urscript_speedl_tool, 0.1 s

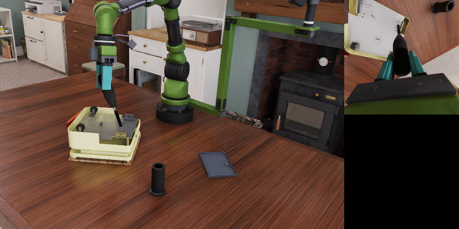R -200 341 996, -1 98 -22, 50 -19 -85, 37. Camera 1362, 2 40 92, 100 -5 0

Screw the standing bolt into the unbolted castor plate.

speedl(in_tool([0.014, 0.009, 0.016, 0.00, 0.00, 0.00]), a=5)
rq_move(181)
